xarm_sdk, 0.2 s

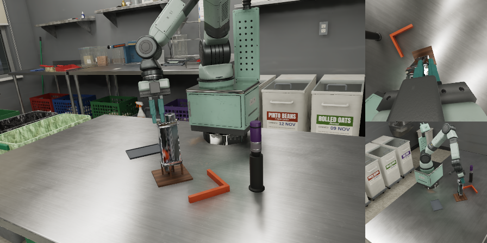R 437 -36 216, 21 18 -96, 64 -77 0, 14. Camera 1164 505 480, -81 -50 -29, -50 86 -9
arm.set_servo_cartesian([437.2, -35.7, 216.4, -180.0, -16.0, 40.0])
arm.set_gripper_position(131)

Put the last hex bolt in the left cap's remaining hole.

arm.set_servo_cartesian([437.2, -35.7, 216.4, -180.0, -15.9, 40.0])
arm.set_gripper_position(158)
